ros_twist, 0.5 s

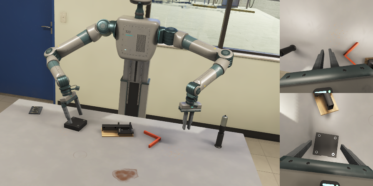R 486 -307 63, 7 37 -93, 98 -18 0, 128. L 538 424 149, 0 0 -100, 38 -92 0, 21. Camera 2166 275 1020, -92 -9 -39, -14 99 10

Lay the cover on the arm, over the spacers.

right_twist: {linear: {x: -0.001, y: -0.001, z: -0.011}, angular: {x: 0.01, y: 0.00, z: -0.01}}
right_gripper: {position: 0.128}
left_twist: {linear: {x: 0.000, y: 0.000, z: 0.000}, angular: {x: 0.00, y: 0.00, z: 0.00}}
left_gripper: {position: 0.021}
